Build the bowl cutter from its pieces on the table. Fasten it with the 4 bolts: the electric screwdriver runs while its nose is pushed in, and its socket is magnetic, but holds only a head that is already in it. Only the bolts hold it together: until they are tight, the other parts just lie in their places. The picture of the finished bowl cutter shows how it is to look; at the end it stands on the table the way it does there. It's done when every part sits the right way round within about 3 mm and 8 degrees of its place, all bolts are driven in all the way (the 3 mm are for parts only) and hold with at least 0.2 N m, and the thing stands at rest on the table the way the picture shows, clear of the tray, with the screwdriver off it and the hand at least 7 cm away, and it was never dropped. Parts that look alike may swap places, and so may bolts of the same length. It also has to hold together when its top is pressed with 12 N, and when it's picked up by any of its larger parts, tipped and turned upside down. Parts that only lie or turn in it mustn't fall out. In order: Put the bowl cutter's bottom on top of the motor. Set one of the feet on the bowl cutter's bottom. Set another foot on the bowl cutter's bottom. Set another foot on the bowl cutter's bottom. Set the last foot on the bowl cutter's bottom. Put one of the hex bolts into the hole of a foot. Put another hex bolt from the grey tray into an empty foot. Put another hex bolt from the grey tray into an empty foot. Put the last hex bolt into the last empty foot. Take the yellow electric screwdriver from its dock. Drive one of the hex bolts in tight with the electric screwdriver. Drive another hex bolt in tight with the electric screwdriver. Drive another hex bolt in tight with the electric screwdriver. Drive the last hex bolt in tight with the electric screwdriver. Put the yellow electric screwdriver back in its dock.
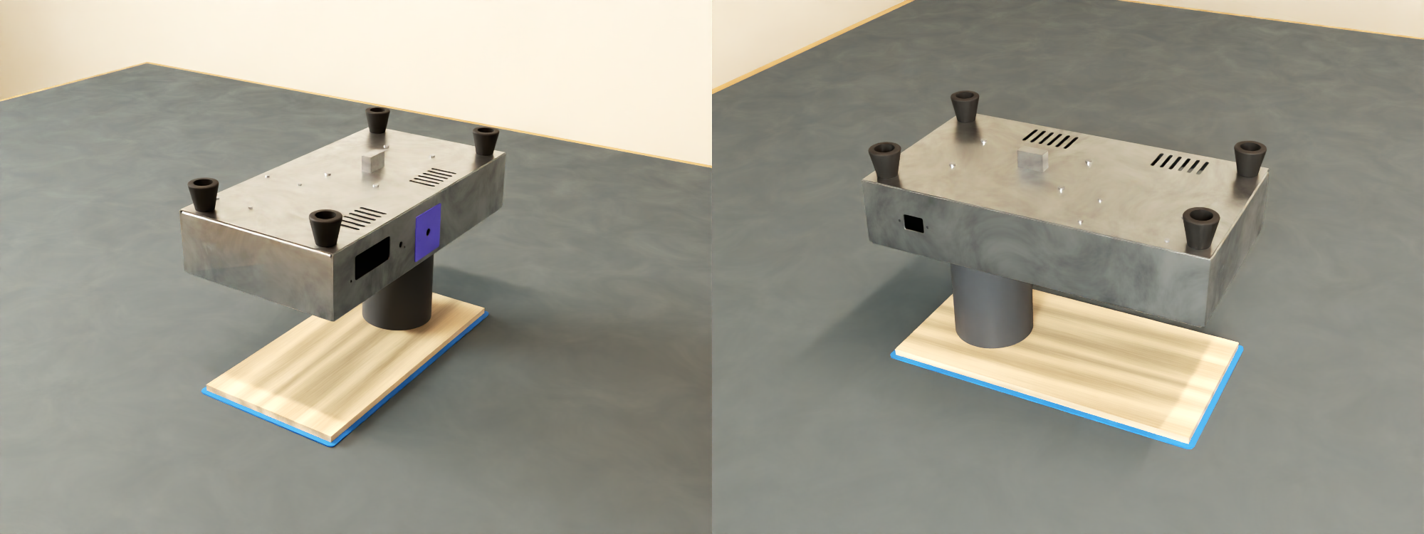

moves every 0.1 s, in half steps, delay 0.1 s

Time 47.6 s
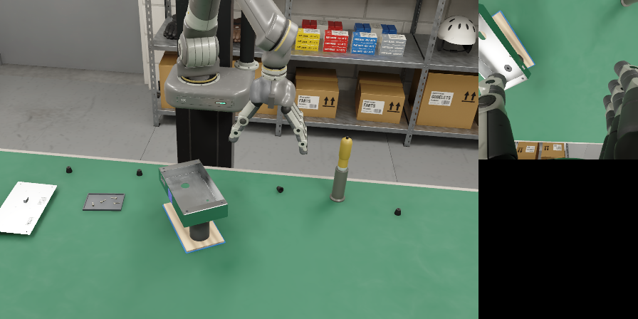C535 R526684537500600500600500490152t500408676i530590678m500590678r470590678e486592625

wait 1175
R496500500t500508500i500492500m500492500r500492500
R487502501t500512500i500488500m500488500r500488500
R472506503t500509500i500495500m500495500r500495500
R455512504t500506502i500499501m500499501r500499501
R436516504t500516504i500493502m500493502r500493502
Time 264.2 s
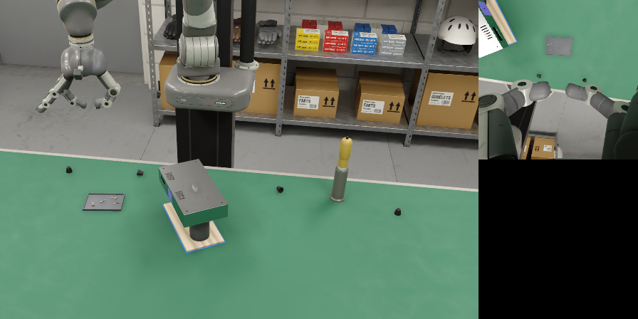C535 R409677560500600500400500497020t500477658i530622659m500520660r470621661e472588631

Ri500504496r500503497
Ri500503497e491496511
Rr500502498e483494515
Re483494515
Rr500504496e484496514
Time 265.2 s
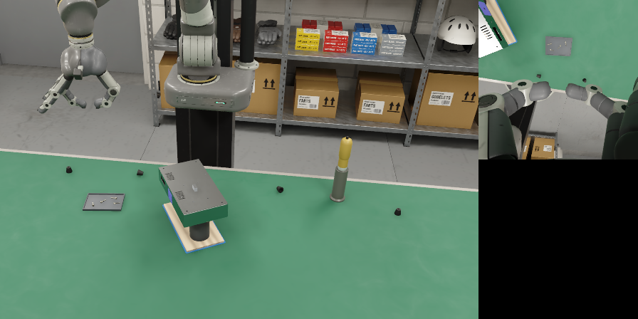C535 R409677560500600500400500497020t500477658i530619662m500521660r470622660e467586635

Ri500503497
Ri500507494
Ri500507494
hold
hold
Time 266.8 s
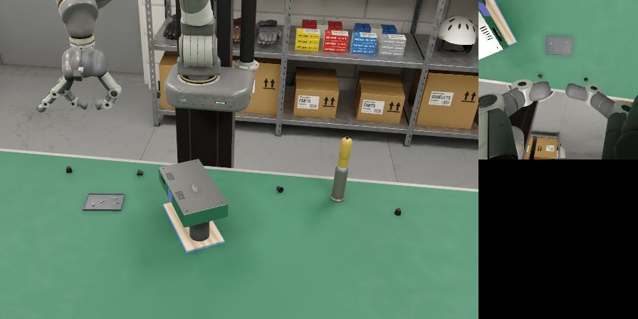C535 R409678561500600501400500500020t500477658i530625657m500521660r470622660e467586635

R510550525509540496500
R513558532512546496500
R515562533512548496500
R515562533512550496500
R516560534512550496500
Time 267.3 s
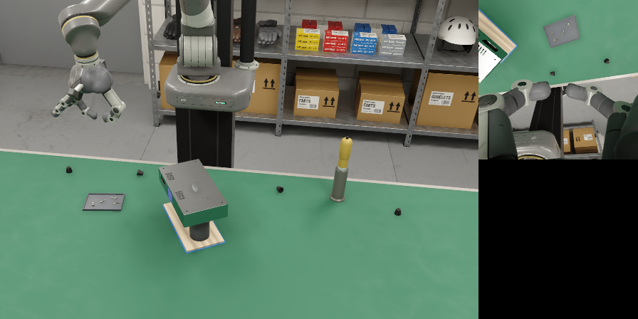C535 R412692568505599510408501538020t500477658i530625657m500521660r470622660e468588631

R516560534512550496500
R515560533511550498500
R513562532511550498500
R512562534512550496500
R514562535512550496500
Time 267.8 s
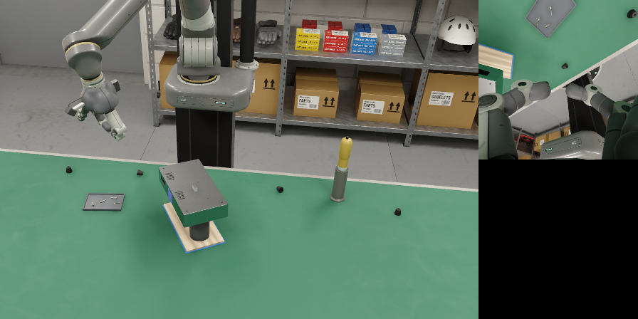C535 R417709576515598516437498577020t500477658i530625657m500521660r470622660e468592623

R514562535512550496500
R512560534512548496500
R513562532512548496500
R515562533509550496500
R515560533511550498500
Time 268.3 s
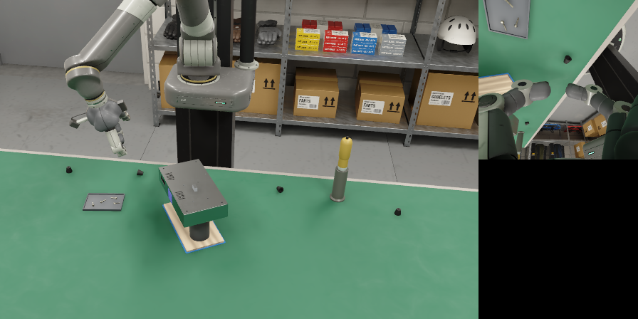C535 R421726585528594517480488597020t500477658i530625657m500521660r470622660e467598612

R516560534511546498500
R517566532507530497500
R516566531503514499500
R513558525
R511546516
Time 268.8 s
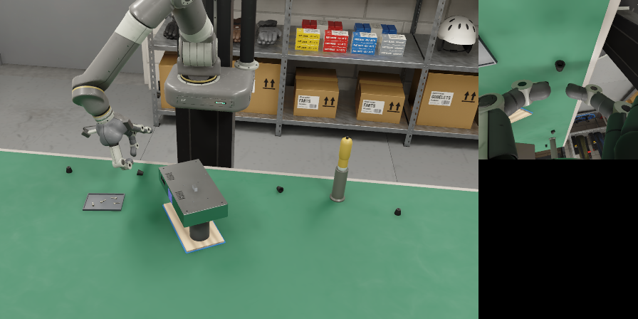C535 R425744594536592513513481597020t500477658i530625657m500521660r470622660e463607602

R509530508
R505516503
R502506501
hold
hold
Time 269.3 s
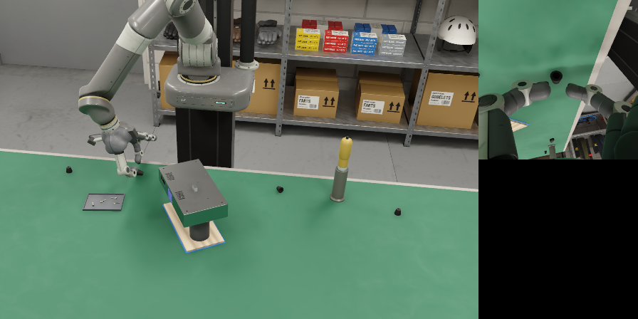C535 R427752596535593513513481597020t500477658i530625657m500521660r470622660e462611598

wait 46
R502502501
R504506500
R506512502
R506518502
R506520502
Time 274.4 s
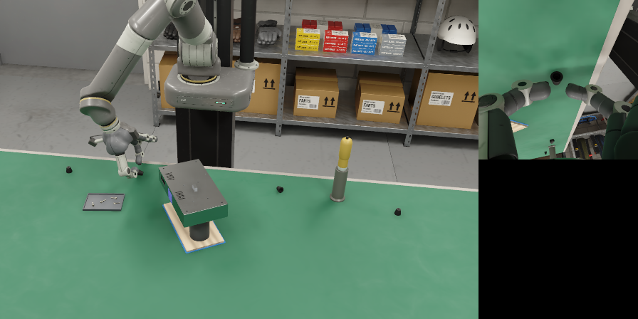C535 R428753596535593513513481597020t500477658i530625657m500521660r470622660e462611598

R504518500
R500514500
R498510499
hold
hold
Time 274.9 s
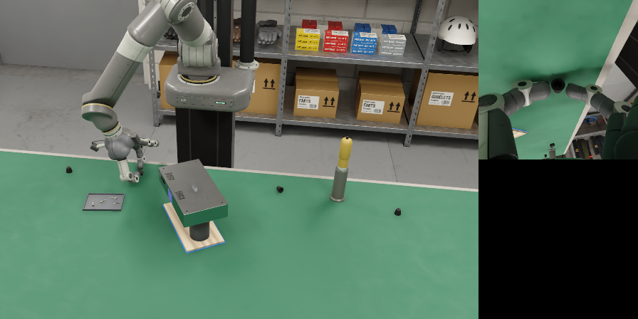C535 R428758596535593513513481597020t500477658i530625657m500521660r470622660e461614595

R500500500t500502500m500499500r500503497
Ri500499500m500498499r500502498
Rt500503499i500496503m500495498r500499501
Ri500493506r500496503
Rt500502499i500492506m500496499r500495504
Rt500502499i500492506r500494505
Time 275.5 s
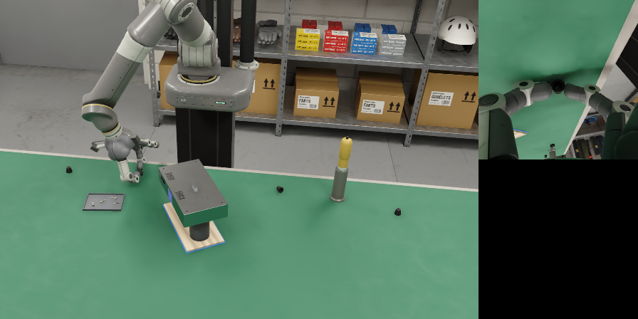C535 R428758596535593513513481597015t500479657i530621660m500517659r470620662e461614595

Ri500492506r500492506
Rt500503499i500492505m500497499
Ri500492505r500497502
Ri500492505r500498501
Ri500492505r500498501
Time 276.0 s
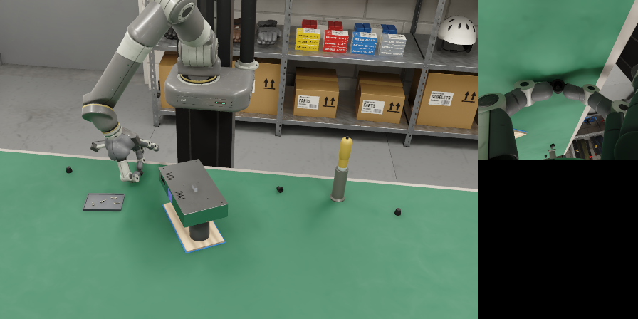C535 R428758596535593513513481597013t500480657i530608669m500517659r470610669e461614595

Rr500497502
Rr500496502
hold
Rm500496499
Rr500496502
Rr500495502
hold
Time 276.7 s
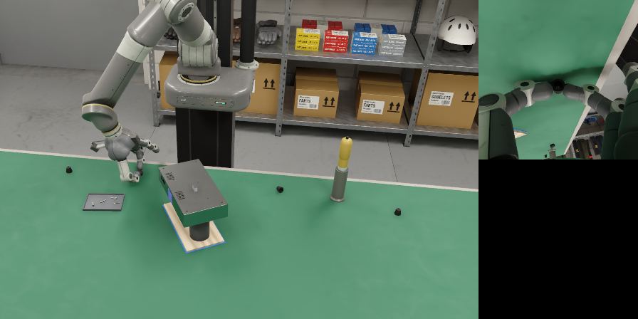C535 R428758596535593513513481597013t500481657i530601674m500516659r470605672e461614595

hold
Rt500503499
hold
hold
hold
hold
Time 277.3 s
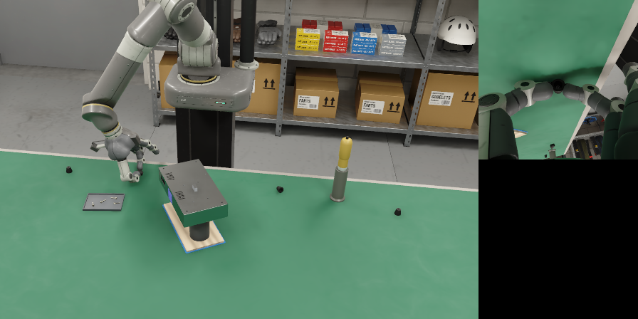C535 R428758596535593513513481597012t500481657i530601674m500516659r470600673e461614595

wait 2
Rm500496498
hold
R500492500
R501482498r500501500
R503464495498498499500i500500499
R505448492496496500500i500501499
R509440489487482501500t500502500r500501500
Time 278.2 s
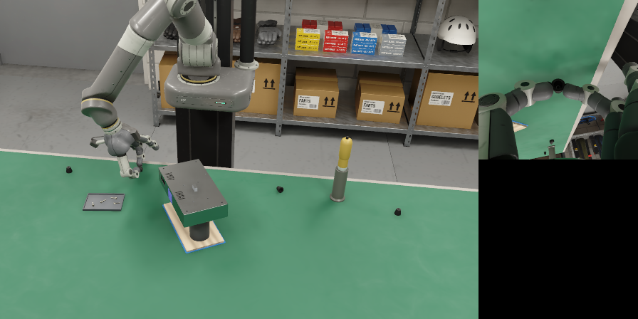C535 R429752596535593513512482598012t500481657i530600674m500516659r470601673e463611598

R509436489475466503500
R509434486467460503500
R509434486466458505500t500503499
R511434486466458505500i500501500
R513436482467458503500
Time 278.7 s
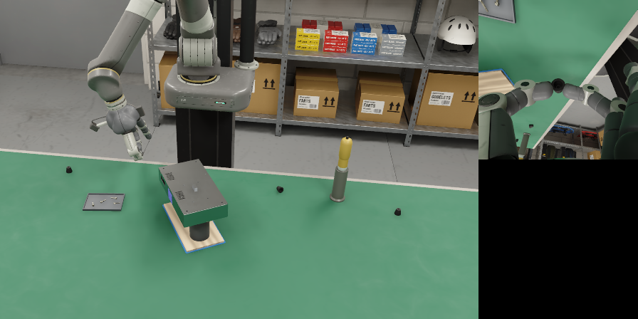C535 R432734592529596498479508597012t500481658i530601673m500516659r470602673e466594619

R515442476467458503500r500500499
R518446469467460503500
R522450462467460503500
R524458458467458503500
R527466453466458505500m500496499r500501500
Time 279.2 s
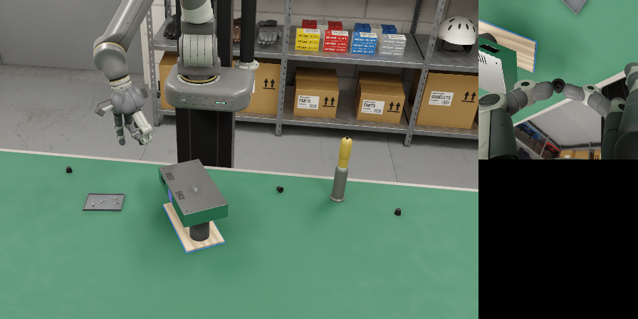C535 R437719584530593480443535574012t500481658i530602673m500516659r470602672e466584643

R528472449466460505500
R530478446466460502500
R531482444466460502500
R530488446465458504500
R532492447466458502500
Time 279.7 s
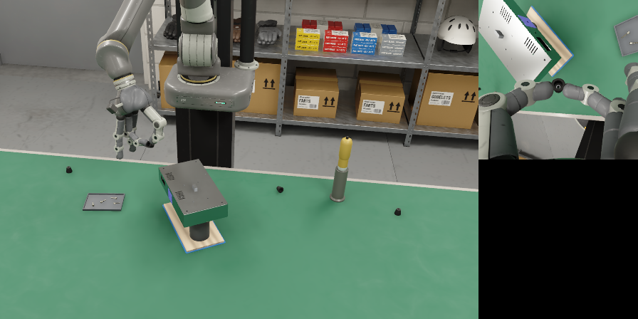C535 R445712570538586465419549532012t500481658i530602673m500516660r470603672e465583645

R532496442466460502500
R531498439466460502500
R532500442465460504500
R532502442465460504500
R532502442467460503500
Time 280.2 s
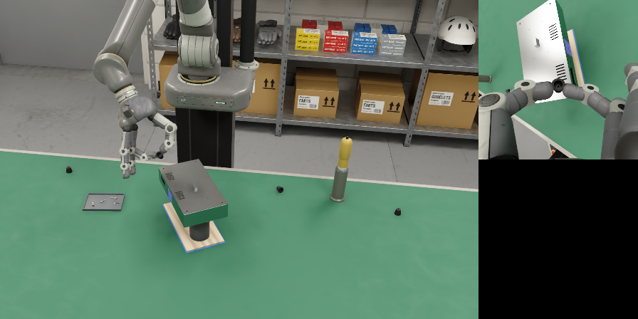C535 R454711554551574457414547480012t500481658i530602673m500516660r470603672e463587634

R530502441467460503500
R530502441466460502500
R530502441466458502500
R531504439465458504500e483536444
R531504439465460504500
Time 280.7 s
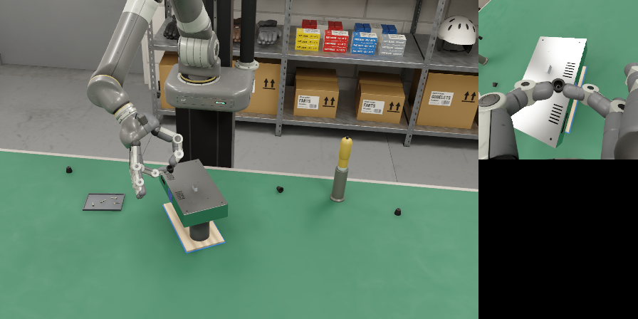C535 R463711538566563459430530435012t500481658i530602673m500516660r470603672e458594620

R532502442467460503500
R530504441467460503500
R530508441473468502500
R532510442481478500500
R529514450490490501500
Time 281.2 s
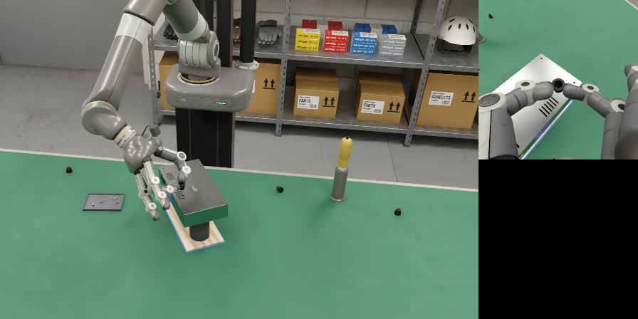C535 R471713521578554468458506409012t500481658i530602673m500516660r470603672e453606605

R523522460
R512522477
R502518494
R499510502
hold
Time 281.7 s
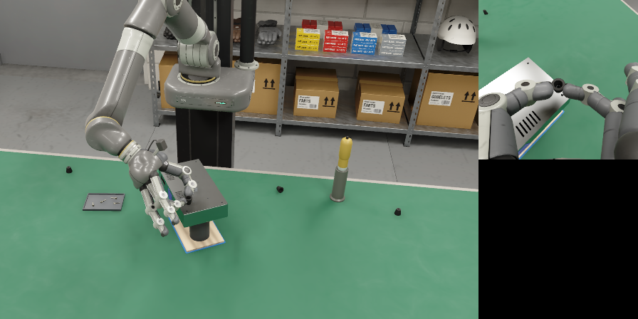C535 R475718514578554469461503408012t500481658i530602673m500516660r470603672e453612599

hold
hold
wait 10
R498504499
R498508499
R498514499504500500500
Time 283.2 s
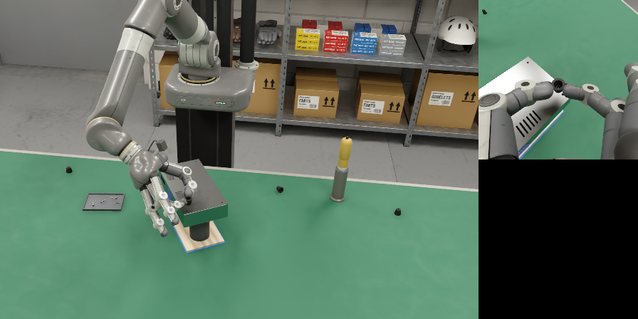C535 R475719514578554468460503408012t500481658i530602673m500516660r470603672e453613598

R498518499506500499500
R500516500503500499500
R498512499
R500506500
R500504500
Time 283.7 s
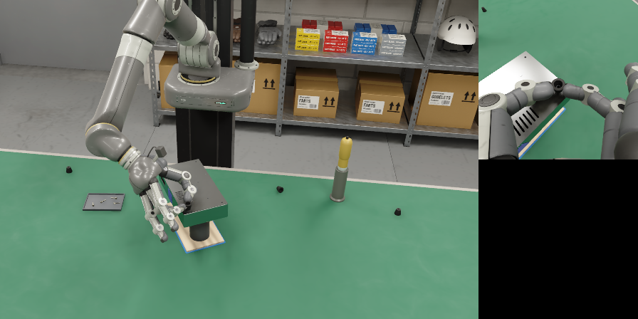C535 R475723514578554470461506408012t500481658i530602673m500516660r470603672e452615596

hold
Rt500502499m500497499
Rt500501500m500499500
Rt500499500m500501500
Rt500497500m500503500
Rt500496500m500504500
Rt500496500
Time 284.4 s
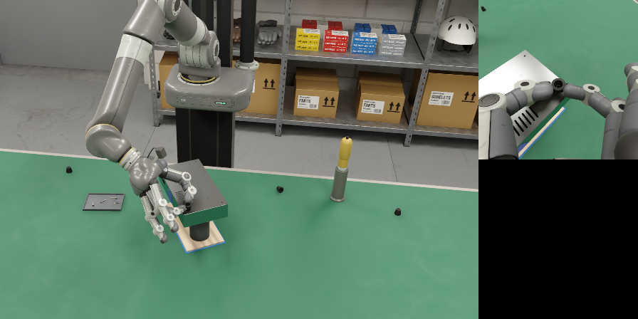C535 R475723514578554470460506408015t500480658i530602673m500518660r470603672e452615596

Ri500507496r500507496
Ri500514490r500514491
Ri500515490m500501500r500516489
Ri500514489r500514490
Ri500510492r500509493
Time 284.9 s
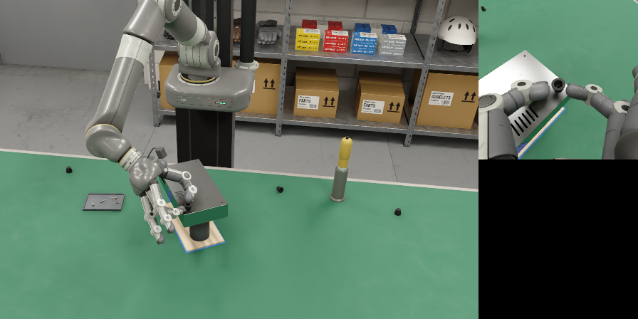C535 R475723514578554470461506408021t500476658i530614666m500521660r470614665e452615596

Rr500505495
Ri500504497r500502498
Rr500504496
Rr500505496
hold
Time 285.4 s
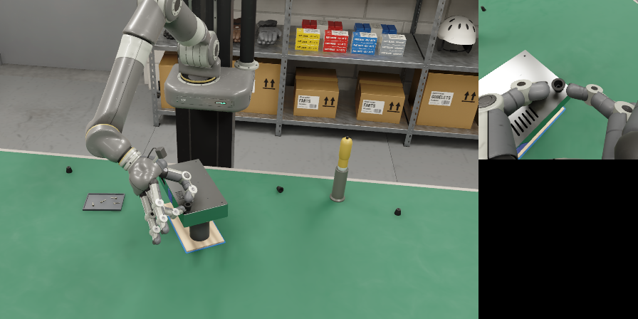C535 R475723514578554470460506408022t500476658i530625657m500521660r470621660e452615596

hold
Rr500501499
hold
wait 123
R499496502
R496488502
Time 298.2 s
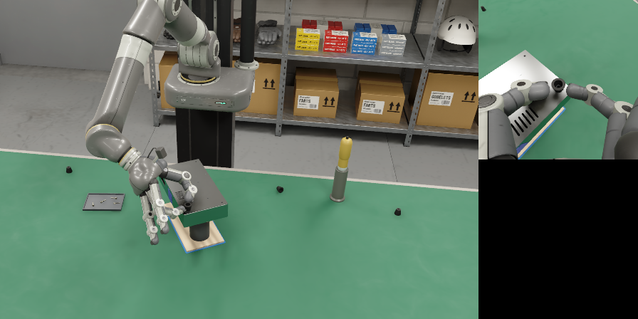C535 R475723514578554470461506408022t500476658i530625657m500521660r470625657e452615596

R491474504
R488458504
R491450504
R496452502
R500462500
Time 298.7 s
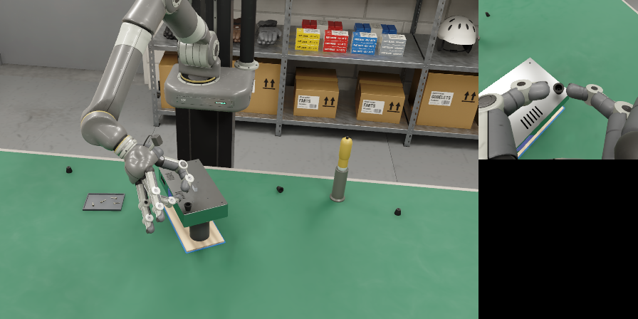C535 R473713515578555469460506408022t500476658i530625657m500521660r470625657e452611600

R500476500
R500488500e509496501
hold
hold
hold
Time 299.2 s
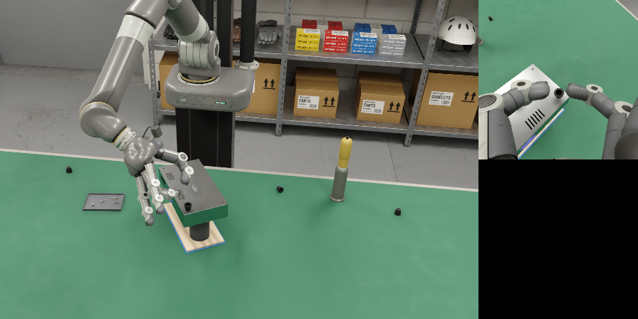C535 R473709515578555470460506408022t500476658i530625657m500521660r470625657e454608602

hold
hold
Rt500494506m500507506
Rt500476517m500527517
Rt500452521m500551520
Rt500440512m500559511
